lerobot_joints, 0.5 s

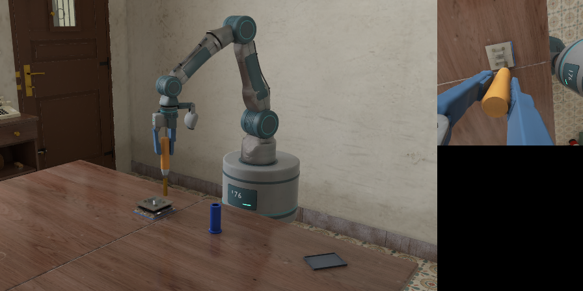R joints 20 12 116 0 52 -77, 449 -151 1005, 1 -1 -100, -85 53 -1, 32. Torso joints 141. Base. Camera 1752 979 1505, -79 -55 -27, -57 82 1
{"j1.pos": 19.6, "j2.pos": 12.1, "j3.pos": 116.2, "j4.pos": -0.3, "j5.pos": 51.5, "j6.pos": -77.5, "grip.pos": 36, "t1.pos": 141.4, "forward.pos": 0.0, "left.pos": 0.0, "turn_left.pos": 0.0}

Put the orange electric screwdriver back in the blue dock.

{"j1.pos": 8.0, "j2.pos": 6.8, "j3.pos": 113.2, "j4.pos": -0.6, "j5.pos": 59.9, "j6.pos": -65.9, "grip.pos": 0, "t1.pos": 141.6, "forward.pos": 0.0, "left.pos": 0.0, "turn_left.pos": 0.0}
